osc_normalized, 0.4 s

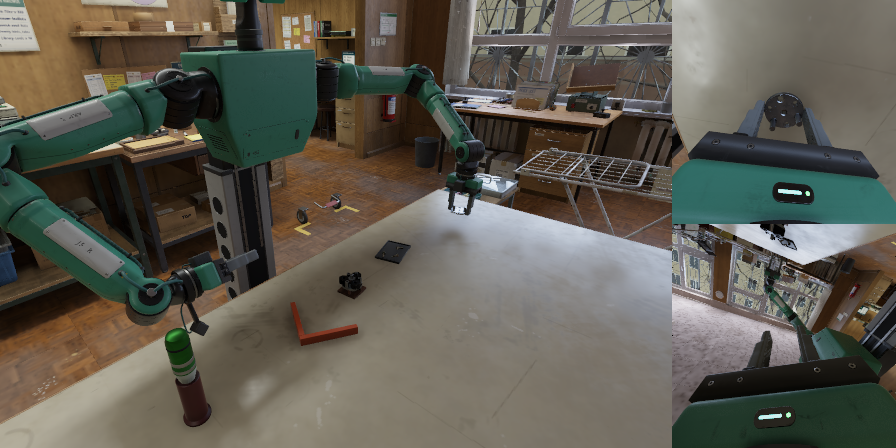R 398 -305 184, 0 100 -1, -87 -1 -50, 37. L 491 508 51, -3 -2 -100, 100 0 -3, 56. Base. Camera 1014 -663 602, -62 64 -45, 72 69 -2

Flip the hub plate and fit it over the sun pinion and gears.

[0.023, 0.108, 0.034, 0.004, -0.195, 0.001, 0.53, -0.009, -0.044, 0.072, -0.041, 0.017, 0.041, 0.16, 0.000, 0.000, 0.000]
